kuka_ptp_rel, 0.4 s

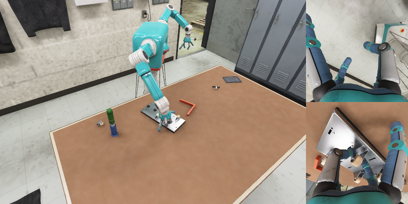R joints 30 109 -84 85 -28 45 -21, 246 -656 37, 16 26 -95, -86 51 0, 17, tips 0 -14 123, 83 0 118, 0 16 123, -87 0 116. L joints 71 107 -95 121 -89 58 -21, 315 491 91, 2 0 -100, 65 -76 1, 42, tips 0 28 124, 96 0 108, 0 -28 123, -92 0 112. Torso joints 407. Base. Camera 311 -1468 895, -15 75 -65, 98 19 0

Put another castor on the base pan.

R: GRIP(25.5)
R: SET_thumb({thumb_x 0.0, thumb_y -7.4, thumb_z 1.2})
R: SET_middle({middle_x 0.0, middle_y 8.3, middle_z 1.2})
R: SET_ring({ring_x 0.7, ring_y 0.0, ring_z 1.8})
